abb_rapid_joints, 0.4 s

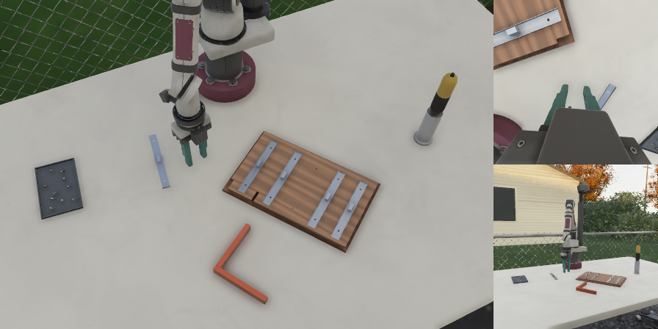R joints 37 28 130 -4 25 -57, 244 -179 49, 1 1 -100, 22 -98 0, 30. Camera 942 -367 1071, -51 23 -83, 42 91 0
MoveAbsJ [36.8,28.0,129.9,-4.2,25.0,-57.5], vmax, fine, tool0;
g_MoveTo 29.8;

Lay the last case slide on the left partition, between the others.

MoveAbsJ [46.1,27.2,134.5,-5.7,20.9,-44.4], vmax, fine, tool0;
